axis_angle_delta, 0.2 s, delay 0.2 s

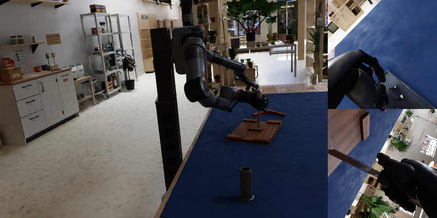R 415 -215 149, 63 -71 -31, 74 68 -5, 0, tips 66 96 78, 24 37 81, 6 31 72, -12 27 66. L 493 523 32, 0 0 -100, -91 41 -1, 0, tips 17 -37 107, 25 -56 108, 6 -44 75, -13 -40 67. Base. Camera 38 -1691 576, -10 96 -25, 99 7 -11

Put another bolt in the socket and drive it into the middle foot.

right position: 0.0 0.1 -0.6; rotation: 0.65 0.75 0.11 0.3; thumb: 0.1 -0.1 0.1; index: 0.0 0.0 -0.6; middle: 0.0 0.3 -0.7; ring: 0.0 0.3 -0.6
left position: 0.0 0.0 0.0; thumb: 0.0 0.0 0.0; index: 0.0 0.0 0.0; middle: 0.0 0.0 0.0; ring: 0.0 0.0 0.0
base: 0.0 0.0 0.0
